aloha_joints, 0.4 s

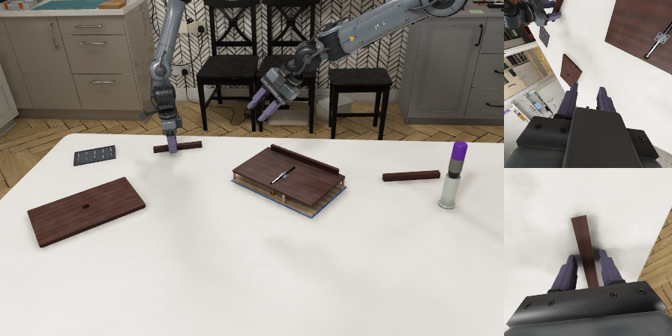R joints 9 28 -58 43 -24 -22 -84, 245 -331 15, 0 0 -100, -46 -89 0, 42. L joints -30 43 -59 115 25 -23 -115, 152 86 277, 50 -43 -75, -15 81 -57, 38. Torso joints 772. Base. Camera 818 1000 812, -48 -69 -54, -80 59 -5
[-0.523, 0.745, -1.026, 2.006, 0.428, -0.399, -2.006, 0.40, 0.154, 0.483, -1.010, 0.749, -0.418, -0.380, -1.461, 0.45, 0.772, 0.000, 0.000, 0.000]

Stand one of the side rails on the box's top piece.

[-0.523, 0.745, -1.026, 2.006, 0.428, -0.399, -2.006, 0.40, 0.154, 0.483, -1.010, 0.748, -0.417, -0.379, -1.462, 0.02, 0.772, 0.000, 0.000, 0.000]
